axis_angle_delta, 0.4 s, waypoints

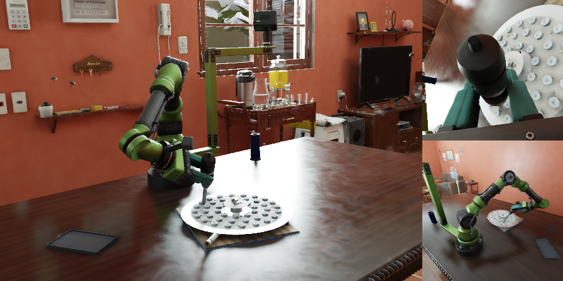R 393 -141 910, 6 88 -48, 68 -39 -63, 36. Camera 1256 -786 1228, -77 60 -21, 62 79 -3

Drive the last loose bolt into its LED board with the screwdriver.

position: 0.5 -0.5 0.9; rotation: 0.98 -0.20 -0.06 0.1; gripper: 2.7
